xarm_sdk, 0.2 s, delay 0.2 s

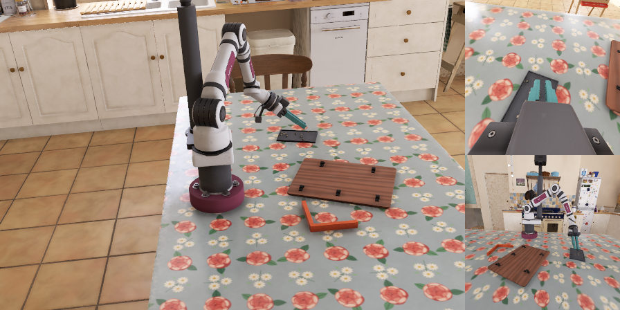R 333 380 59, 76 0 -65, 0 -100 0, 10. Camera 45 -1306 819, 1 89 -46, 100 -4 -7
arm.set_servo_cartesian([333.4, 379.5, 59.5, 179.7, -49.4, 0.0])
arm.set_gripper_position(110)

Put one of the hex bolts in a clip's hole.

arm.set_servo_cartesian([332.2, 380.7, 56.6, 179.8, -52.4, 8.0])
